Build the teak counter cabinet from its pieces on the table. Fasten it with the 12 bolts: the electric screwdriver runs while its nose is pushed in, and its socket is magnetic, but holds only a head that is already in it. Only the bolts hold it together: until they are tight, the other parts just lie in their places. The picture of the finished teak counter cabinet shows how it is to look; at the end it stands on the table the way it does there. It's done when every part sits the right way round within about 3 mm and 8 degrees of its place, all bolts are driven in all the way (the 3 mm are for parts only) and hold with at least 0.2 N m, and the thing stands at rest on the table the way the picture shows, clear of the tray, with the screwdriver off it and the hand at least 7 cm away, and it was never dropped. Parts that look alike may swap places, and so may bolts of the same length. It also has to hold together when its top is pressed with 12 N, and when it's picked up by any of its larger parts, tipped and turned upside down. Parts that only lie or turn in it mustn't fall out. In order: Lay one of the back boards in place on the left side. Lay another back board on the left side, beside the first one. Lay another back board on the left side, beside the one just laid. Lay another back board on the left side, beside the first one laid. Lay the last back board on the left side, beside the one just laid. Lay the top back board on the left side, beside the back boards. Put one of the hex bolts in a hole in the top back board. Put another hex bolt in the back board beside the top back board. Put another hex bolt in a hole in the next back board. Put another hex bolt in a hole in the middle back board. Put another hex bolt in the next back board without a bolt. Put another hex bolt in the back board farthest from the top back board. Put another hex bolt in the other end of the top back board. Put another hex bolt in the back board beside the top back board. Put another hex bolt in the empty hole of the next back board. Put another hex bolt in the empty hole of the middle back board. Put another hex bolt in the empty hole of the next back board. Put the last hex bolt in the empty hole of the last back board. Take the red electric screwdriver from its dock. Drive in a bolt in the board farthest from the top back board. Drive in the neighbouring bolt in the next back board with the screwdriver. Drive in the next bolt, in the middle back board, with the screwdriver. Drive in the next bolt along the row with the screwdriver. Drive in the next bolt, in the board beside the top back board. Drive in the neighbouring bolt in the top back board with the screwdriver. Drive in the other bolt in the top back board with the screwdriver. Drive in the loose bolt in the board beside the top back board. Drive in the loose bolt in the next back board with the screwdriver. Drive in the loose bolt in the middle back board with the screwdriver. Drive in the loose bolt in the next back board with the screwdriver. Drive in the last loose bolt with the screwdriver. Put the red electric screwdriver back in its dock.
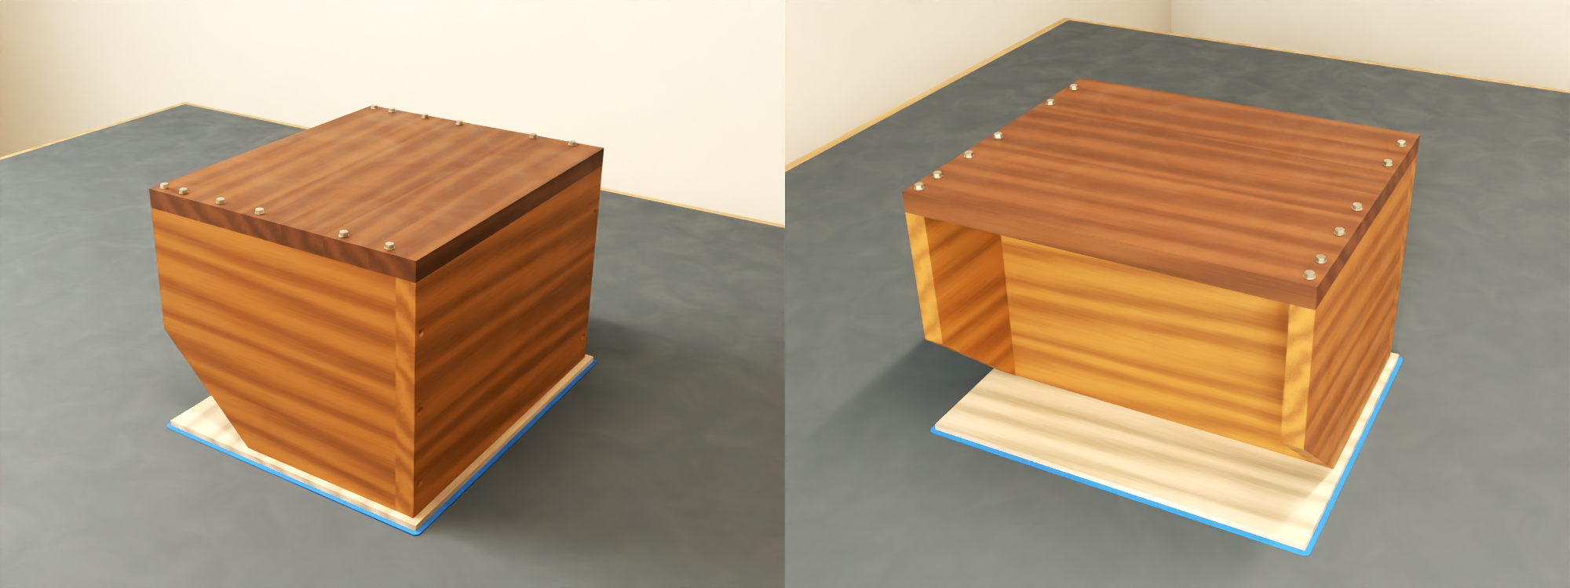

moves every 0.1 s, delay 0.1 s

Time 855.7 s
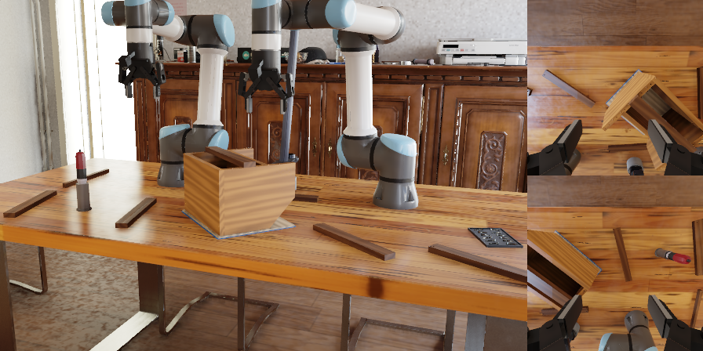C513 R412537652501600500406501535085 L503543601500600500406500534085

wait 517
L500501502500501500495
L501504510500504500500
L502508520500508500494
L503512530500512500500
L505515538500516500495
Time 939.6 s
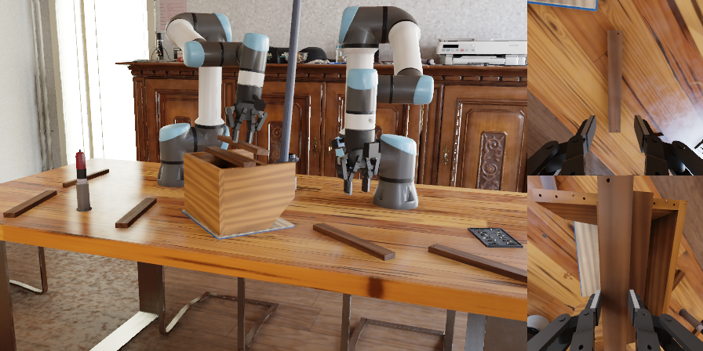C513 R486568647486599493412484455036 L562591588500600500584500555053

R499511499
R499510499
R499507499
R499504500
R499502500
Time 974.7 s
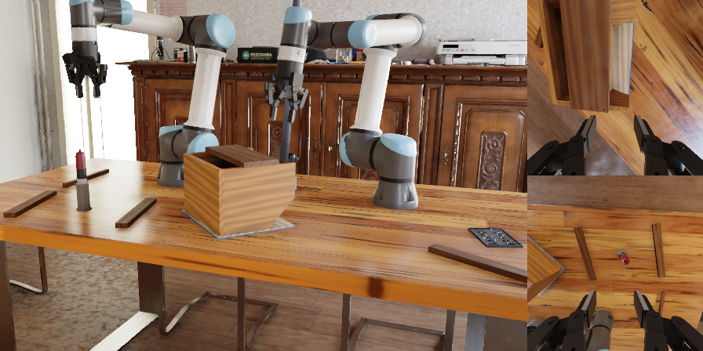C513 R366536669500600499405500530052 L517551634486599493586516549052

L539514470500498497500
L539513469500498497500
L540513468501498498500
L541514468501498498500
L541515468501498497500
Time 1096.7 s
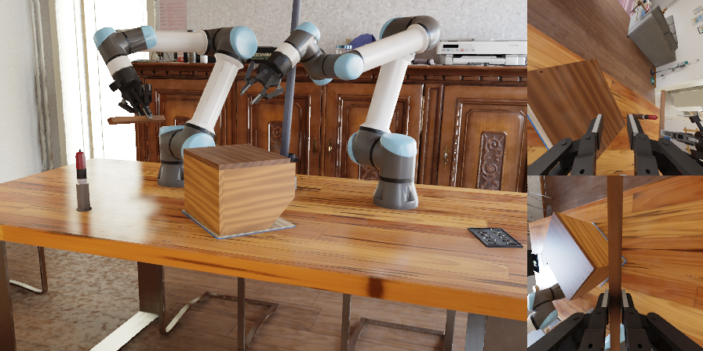C513 R409553675548585476418553523014 L490535651437564456427432507033

R520493485494482501500 L481495514499497506500
R519493485494482501500 L482495514499497506500
R520493485494482501500 L482496514499497506500
R520493486495482501500 L482497514499497506500
R520493486495482501500 L482496514498497507500
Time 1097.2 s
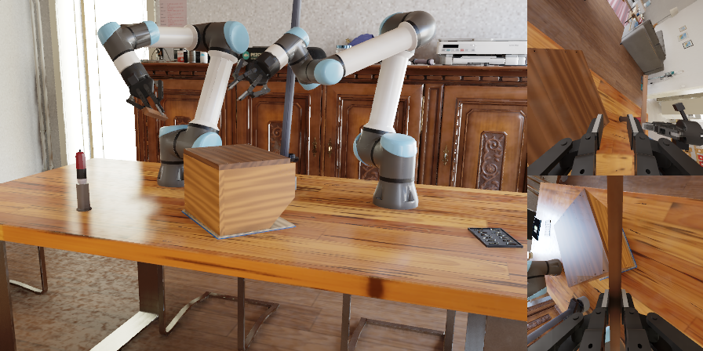C513 R420550667552584485415551488014 L480533659433556450434425504033

R519494486495482501500 L482495514498497507500
R519494487494483501500 L483496513499497506500
R519495486494483501500 L483497512499496506500
R518496487495483501500 L485497511499497506500
R516496488496484501500 L487497510499497505500
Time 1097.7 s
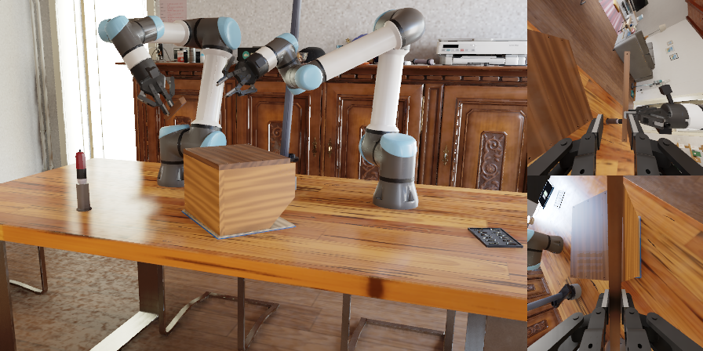C513 R431547659552585495422545456014 L470531666431547444443418501033

R512496491496489500500 L490497508499498504500
R508498494497493500500 L493500506
L497499503
L499500500500500501500
R500500500
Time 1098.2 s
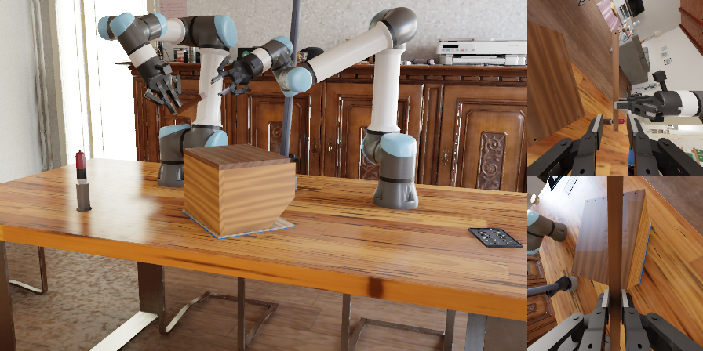C513 R435545656552585499430542442014 L466530670430543442447415501033

L500500500
hold
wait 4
R500500500500499500500
hold
hold
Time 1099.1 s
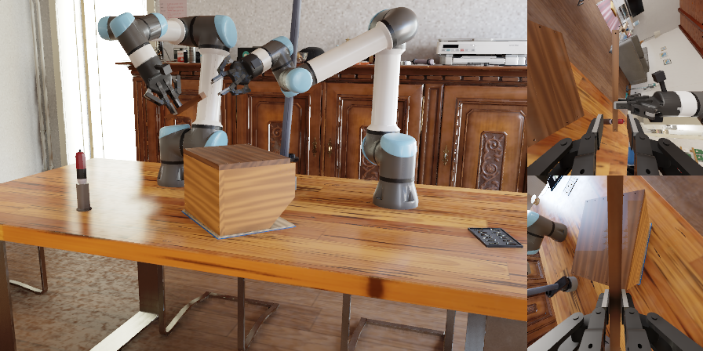C513 R435545656552585499430542442014 L466530670430542442448415501033

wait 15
L497502496500500500503
L491506489
L484511481500500500493
L477515473
L473517469
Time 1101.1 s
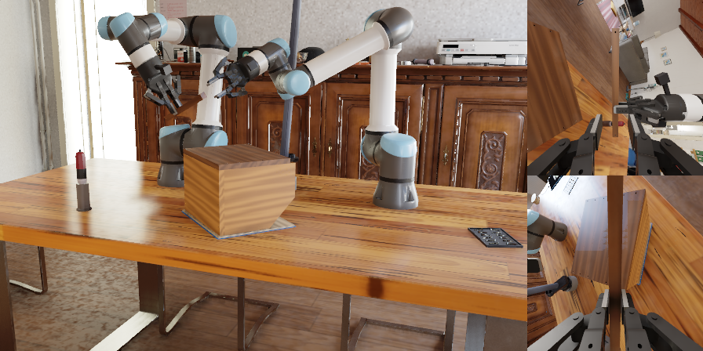C513 R436545656552585499430542442014 L462532665430543442448415500036

L472516470
L475513476
L481509484
L486507489499501501500
L490506491
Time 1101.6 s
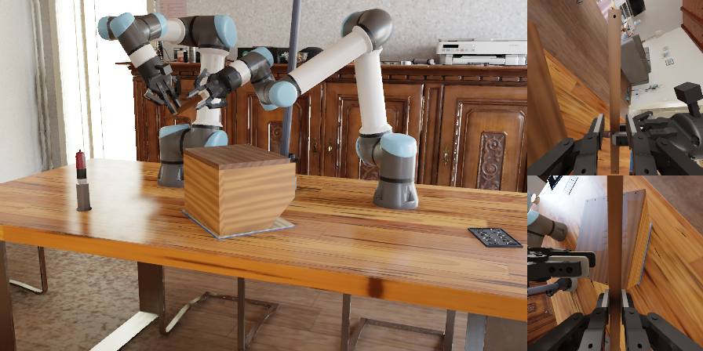C513 R436545656552585499430542442014 L449540651430543442447415500030

L493505493
L496502496
hold
L500501500
L500501500
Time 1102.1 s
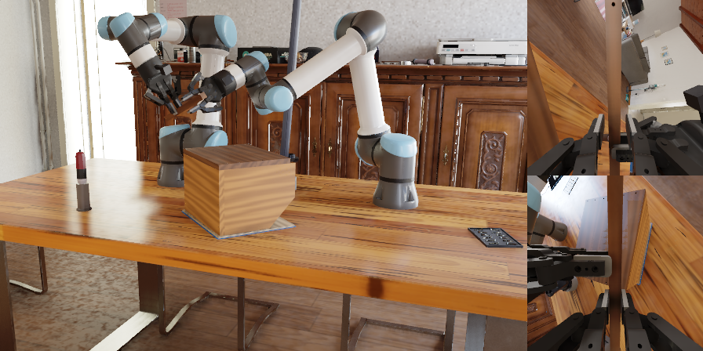C513 R435545656552585499430542442014 L446542648430542443448415501030

hold
hold
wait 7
L500500500500500500481
hold
hold
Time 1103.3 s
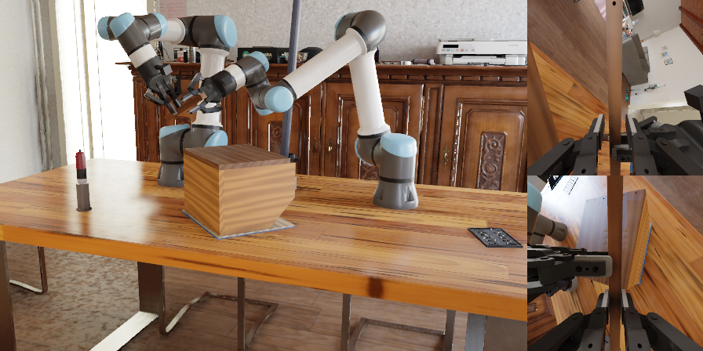C513 R436545656552585499430542442014 L446542648430542443448415501022

hold
hold
L500500500500500500493
hold
L500500500500500500504
hold
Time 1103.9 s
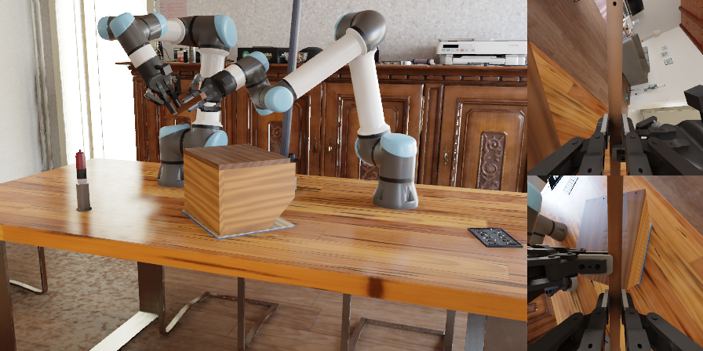C513 R435545656552585499430542442014 L446542648430542443448415501016

hold
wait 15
R500500500500500500514
R500500500500500500513
hold
hold
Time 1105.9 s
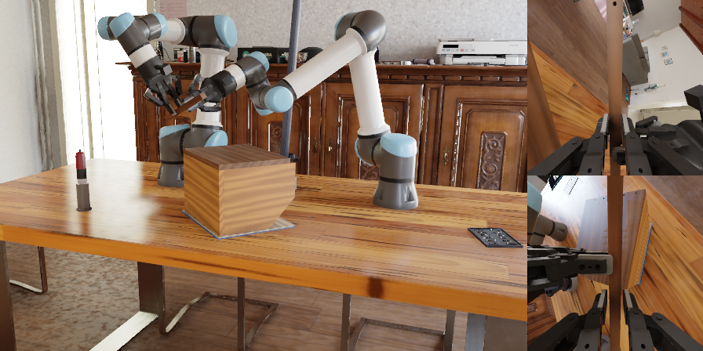C513 R436545656552585499430542442030 L446542648430542443448415501016

R500499500
R496494500
R491487500
R488481500
R486478501
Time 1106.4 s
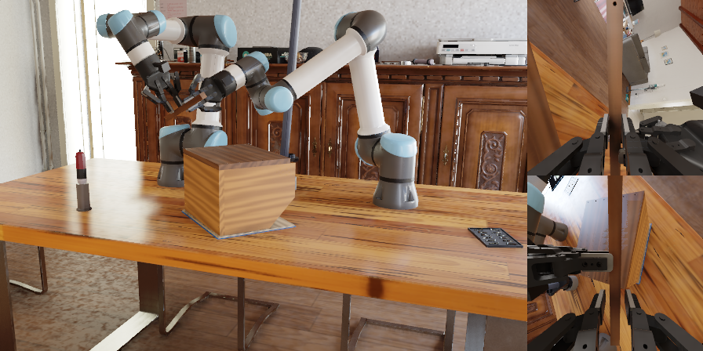C513 R434543656552585499430542442027 L446542648430542443448415501016

R479479501501502501500 L505501501502500499500
R472482502502506503500 L513502502504499497500
R466492504503509506500 L523501504506499495500
R463503506504512508500 L532501506509500493500
R462511506504514509500 L537503508511500492500
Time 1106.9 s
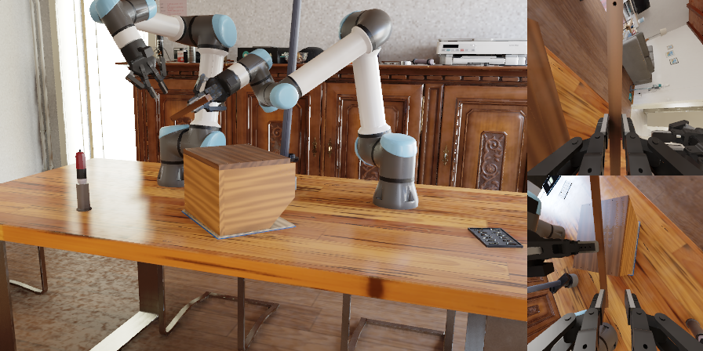C513 R421533657548588497424540449027 L451543649432547444445417497016

R462514506504515509500 L538504509511499491500
R463515506504515510500 L539503510511499491500
R463516506505514510500 L538502510511499491500
R463516507505514510500 L537503509511499491500
R463516508504515510500 L536504508511499491500
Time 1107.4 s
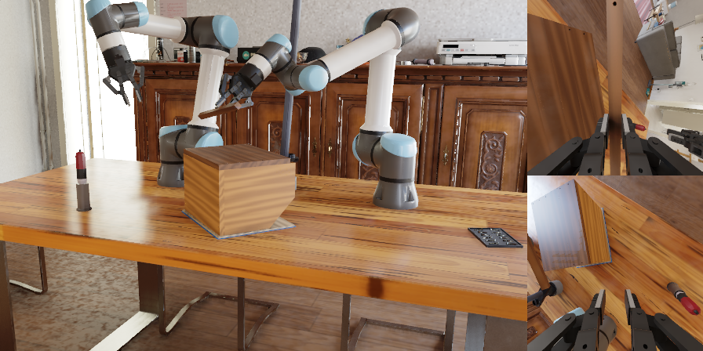C513 R400540660532595494408529474027 L472544654440566455434427481016

R464516510504515510500 L537503510511499492500
R466517510504515510500 L538504510510499491500
R465518509504515510500 L538504510510499491500
R465517508504515510500 L538504509511498491500
R467515508504514510500 L535504509510498492500
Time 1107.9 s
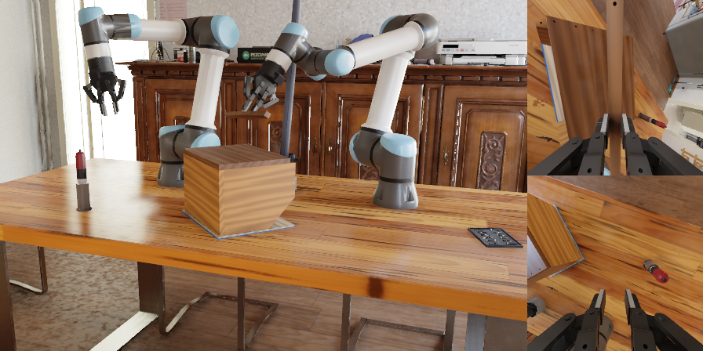C513 R381549665514599495401515503027 L492547659452582468425443468016

R469514508504512509500 L532504509509499493500
R476511506503510507500 L524503507507500494500
R484508504502507505500 L516501504505500496500
R491504502 L509500502503500497500
hold
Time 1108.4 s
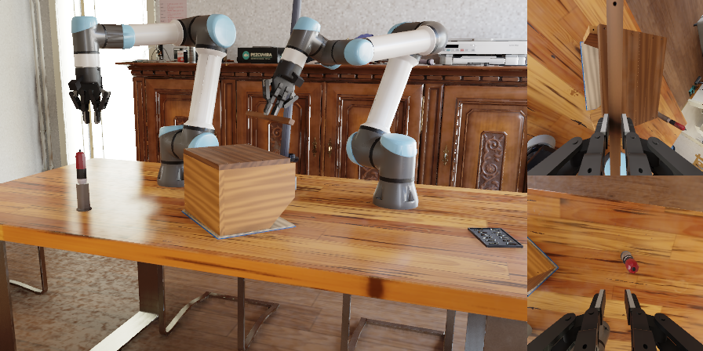C513 R367556669501600499403501523027 L507549663461590480420456459016

R500500500500500501500
hold
hold
hold
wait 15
L500502499
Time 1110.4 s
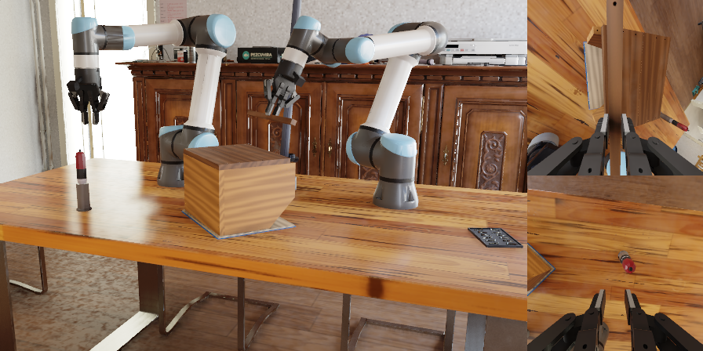C513 R366556669500600500403500524027 L508549663462591481419458458016

L501509498
L501518496
L502527495
L502532494
L502533494
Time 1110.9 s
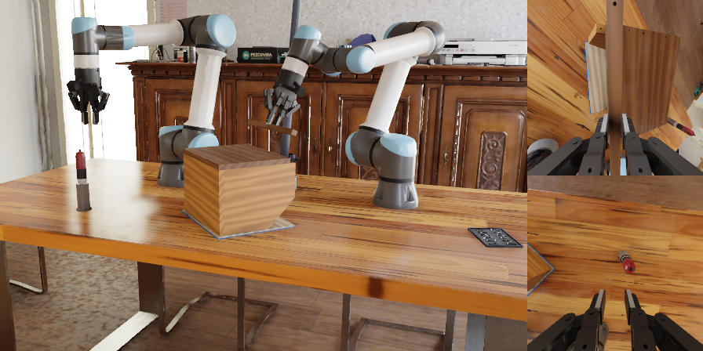C513 R366556669500600500403500524027 L509558662463591481419458458016

L502530496
L501523498
L499517498
L499513498
L499510499
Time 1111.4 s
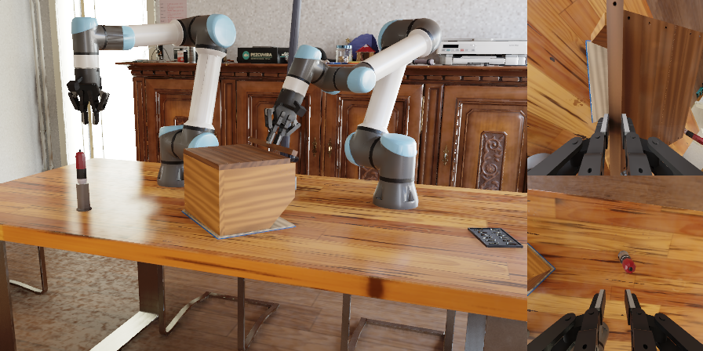C513 R366556669500600500403500524027 L509571660462591481419458458016

L499507500
L499505500
L500504500
hold
L500502500
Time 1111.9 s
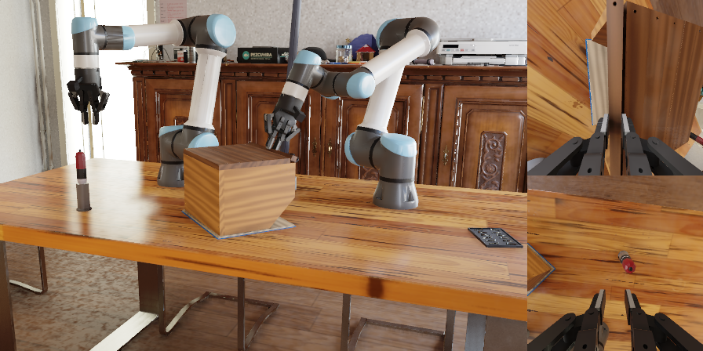C513 R366556669500600500403500524027 L508574659462591481419458458016

hold
L500501500
L500501500
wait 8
L500501500500500500515
L500501500500500500508
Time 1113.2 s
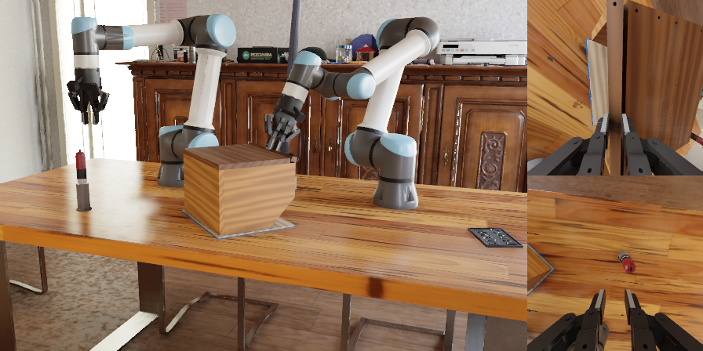C513 R366556669500600500403500524027 L509575659462591481419458458016

hold
hold
hold
L498500499
L496499498
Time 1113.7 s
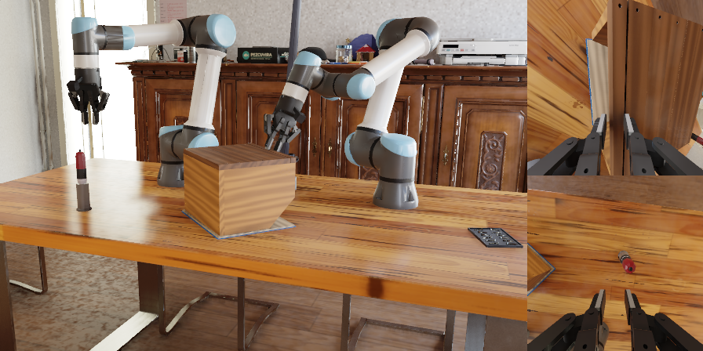C513 R366556669500600500403500524027 L508575659462591481419458458024

L496500497
L496500498
L497500498
L498500499
hold
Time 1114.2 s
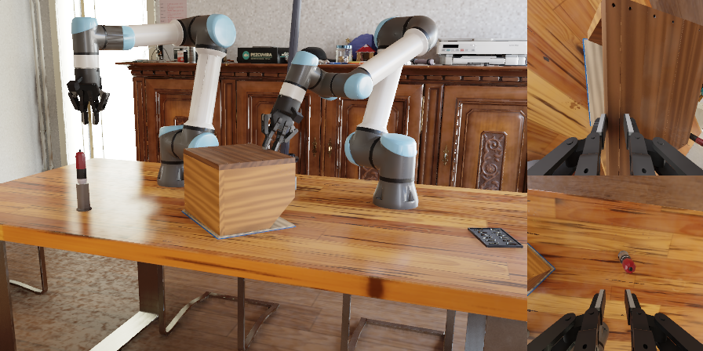C513 R366556669500600500403500524027 L507575658462591481419458458024

hold
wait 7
L500499500
L503495501
L508490504500500500504
L511482507
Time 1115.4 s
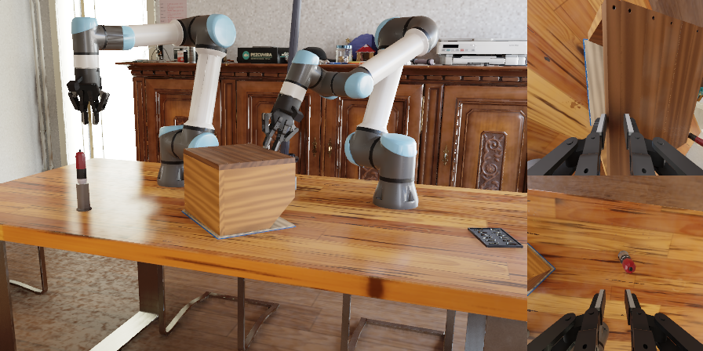C513 R366556669500600500403500524027 L507574659462591481419458458024

L512474509500500500503
L511466511
L511462514
L510463514
L508467512
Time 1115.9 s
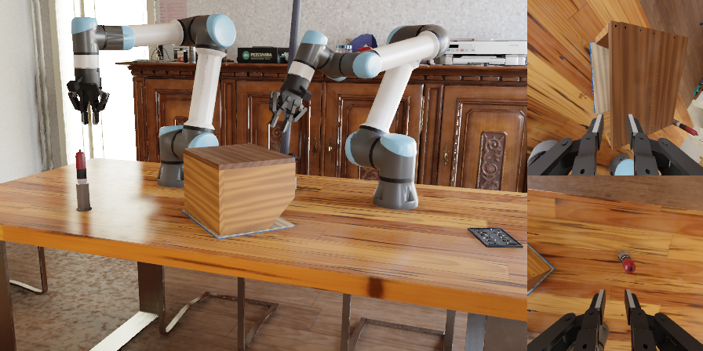C513 R366556669500600500403500524027 L514557665461590481420457459032

L506475508
L504483506
L502491503
hold
hold
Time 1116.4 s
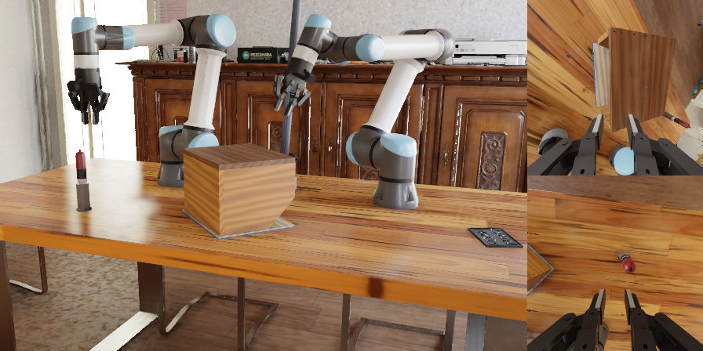C513 R366556669500600500403500524027 L516547668462591481420458459032

hold
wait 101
L500500500500500500503
L503502498500501499503
L509505493499504499491
L517509487498509498500
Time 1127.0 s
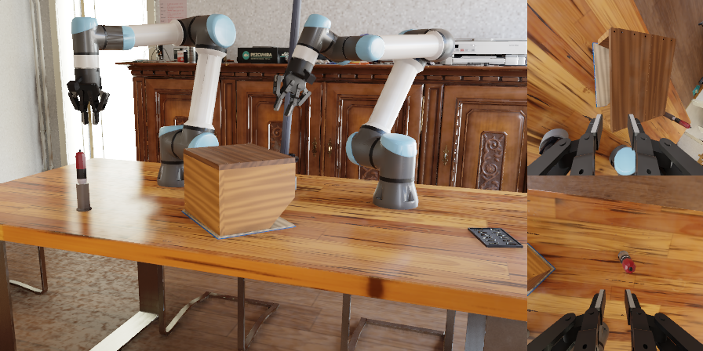C513 R366556669500600500403500524027 L517547668463591481419458459036

L525512482498513497500
L531515478498515496500
L535516476497516495496
L536517476497517495500
L535518477497517496500
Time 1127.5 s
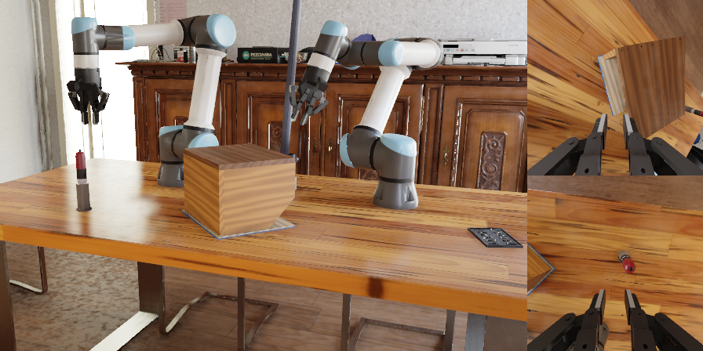C513 R366556669500600500403500524027 L530554658464592486410462481024

L533518477497516496500
L533518476497516495496
L534517477497516495500
L536518479497517496500
L536517479497517496500
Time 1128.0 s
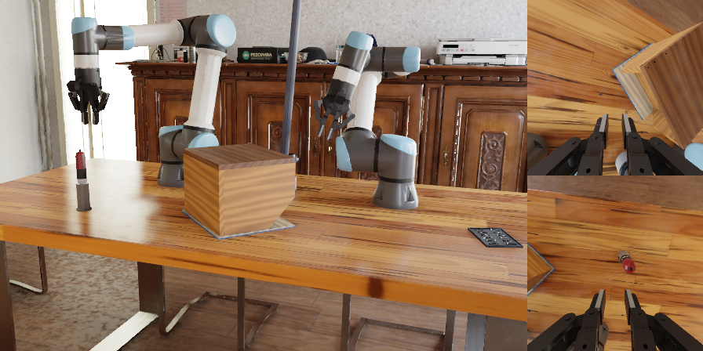C513 R366556669500600500403500524027 L549564645467594492406468512019

L537517478497517496496
L538517479497517496500
L540518478497518496500
L540517479496518496500
L543518479496518497496
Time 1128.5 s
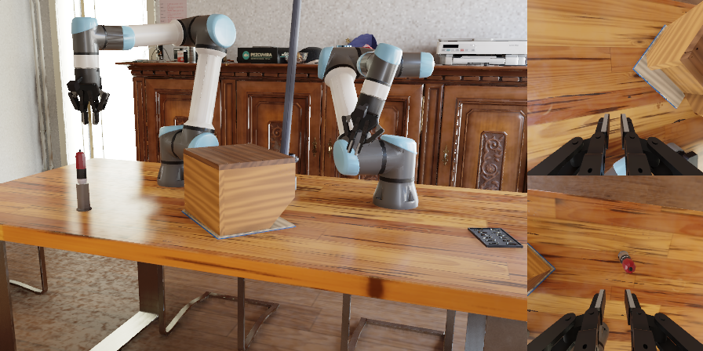C513 R366556669500600500403500524027 L569573633470595497414474544015

L543518480497517497500
L545518480497517497500
L544516481496517497500
L544516482495518497500
L546516482495518497500
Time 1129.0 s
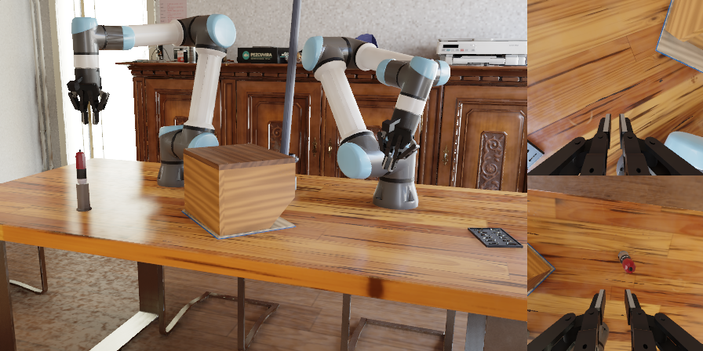C513 R366556669500600500403500524027 L593583622472596500432480571011

L546516481496518497500
L547517482496518497500
L546517483496518497500
L545518484496517498500
L545518484495517498500
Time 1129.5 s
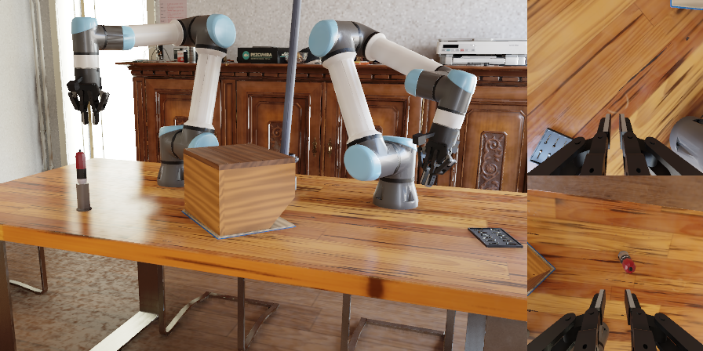C513 R366556669500600500403500524027 L618592613475597501460488591011

L546517484495518497500
L546516484495518497500
L544516485496517498500
L541515486496516498500
L532512489496513498500
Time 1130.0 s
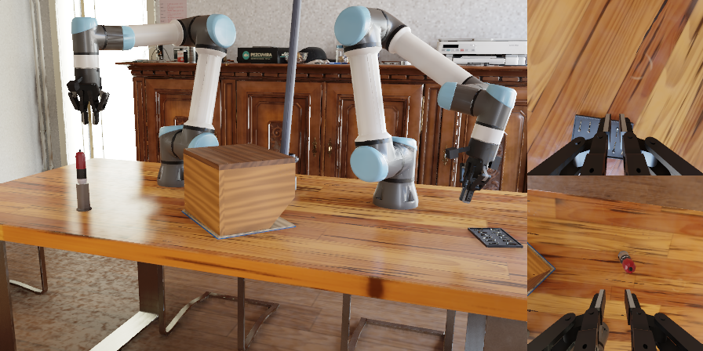C513 R366556669500600500403500524027 L643601605477597502491496600011

L522507492497509498500
L512503495
L505501497
L501500498500501499500
hold
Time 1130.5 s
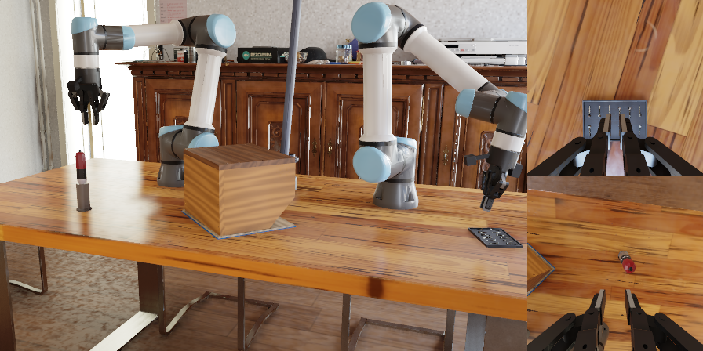C513 R366556669500600500403500524027 L653605602478598501505500600011

hold
hold
hold
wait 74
L500501500500500501500
L501502498500500503500
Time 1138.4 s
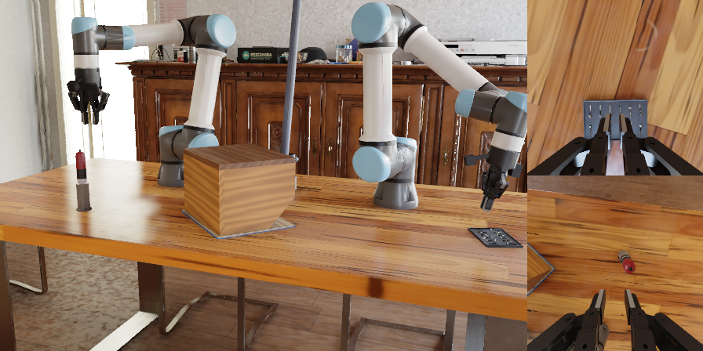C513 R366556669500600500403500524027 L653605601479598502506500600011

L502504495500500507500
L502507493500500511500
L503509491501500514500
L505509490501500515500
L506510489501499516500
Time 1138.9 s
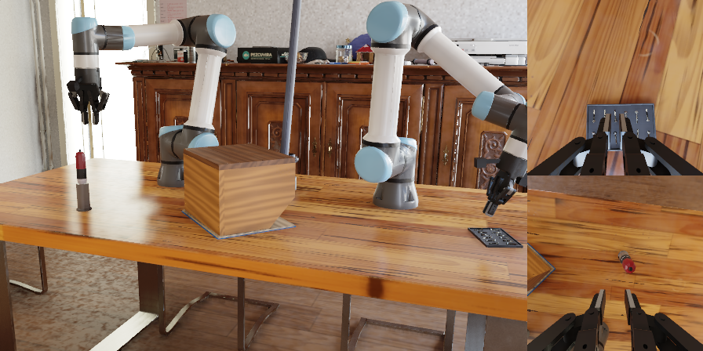C513 R366556669500600500403500524027 L655608598462592503506499600011

L505510489500499516500
L504511491500500515500
L503514493500500512500
L502516495500500507500
L502517498500500503500
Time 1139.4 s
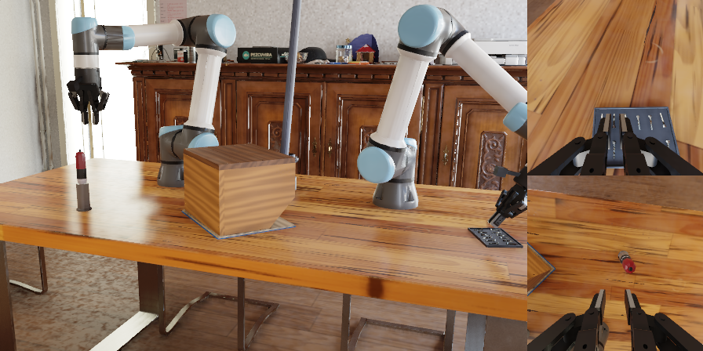C513 R366556669500600500403500524027 L657614593440580503505500600011

L500513500
L500507500
hold
L500500500
hold
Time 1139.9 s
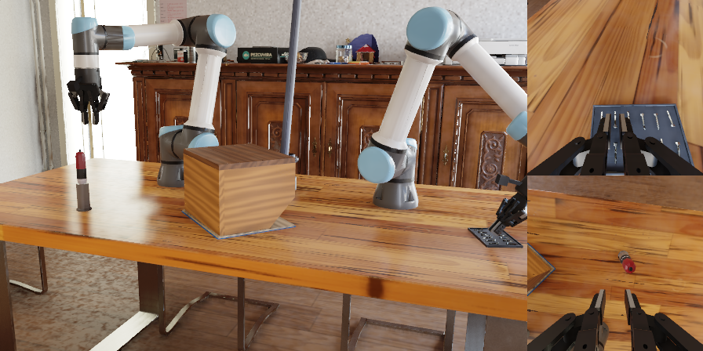C513 R366556669500600500403500524027 L657619593439579503505500600011

hold
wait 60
L500501500
L500504500
L500507500
L500508500
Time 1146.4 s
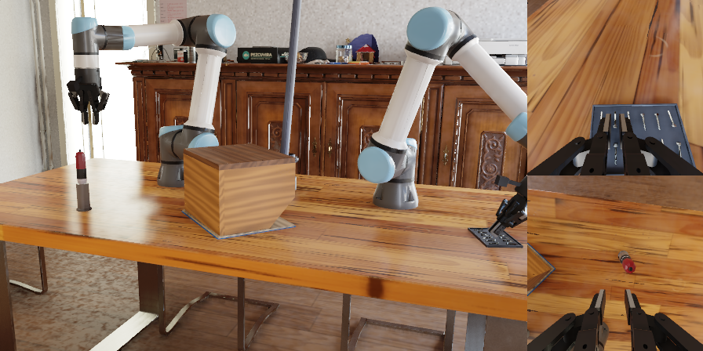C513 R366556669500600500403500524027 L657620593439579503505500600011

L500506500
L500505500
L500503500
L500502500
L500502500
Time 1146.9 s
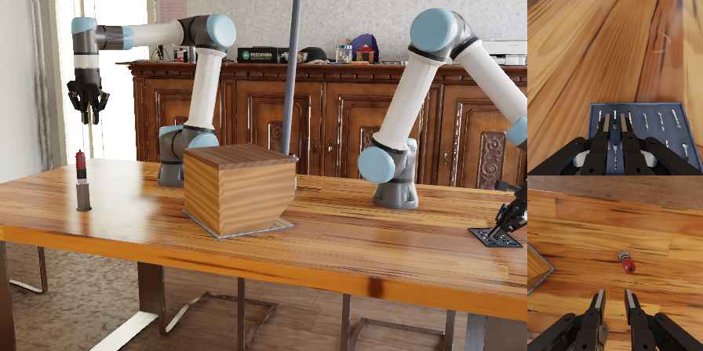C513 R366556669500600500403500524027 L657623593439579503505500600011

hold
L500501500
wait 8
L500500500500500500494
L500500500500500500494
L500500500500500500494
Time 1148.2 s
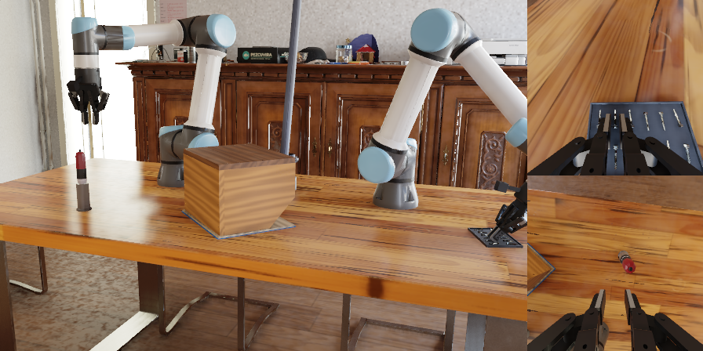C513 R366556669500600500403500524027 L657624593439579503505500600011

hold
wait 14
L500499500
L500491500
L500480500
L498468500
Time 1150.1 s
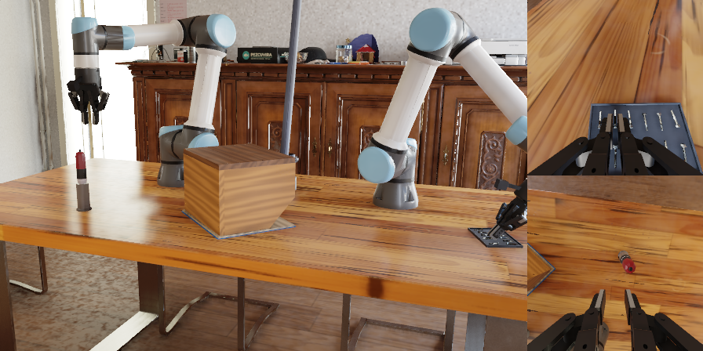C513 R366556669500600500403500524027 L657619593439579503505500600006

L493461502501499499500
L484457505504497497500
L476459509506495495500
L468463514507493493500
L463467518508492493500
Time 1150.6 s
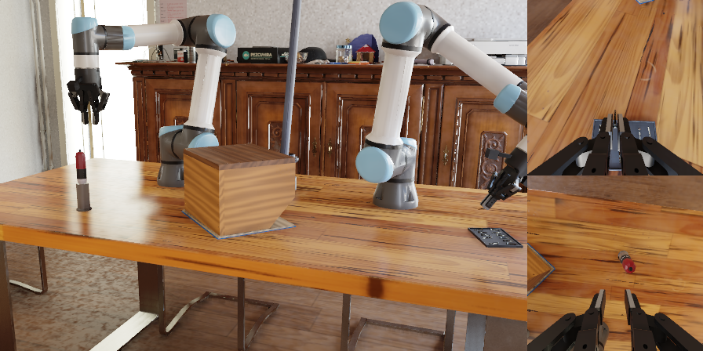C513 R366556669500600500403500524027 L649600596444583504499494600006

L459472520509492492500
L457476520510492492500
L455478521510492492500
L457480520509492492500
L456481521509491491500
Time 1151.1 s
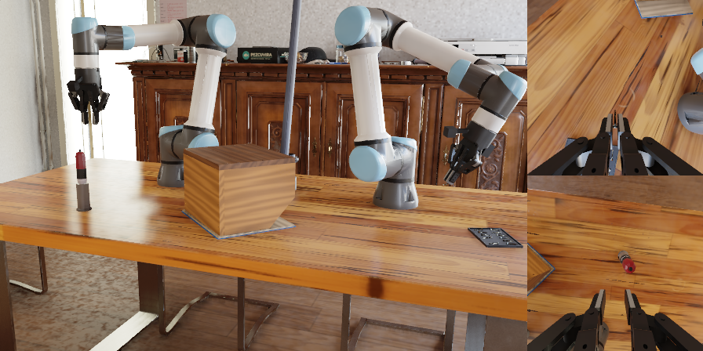C513 R366556669500600500403500524027 L626586607456589510481480596006

L457483522510491491500
L457484523510491492500
L456484522509491492500
L457485522509491492500
L456484524509491492500
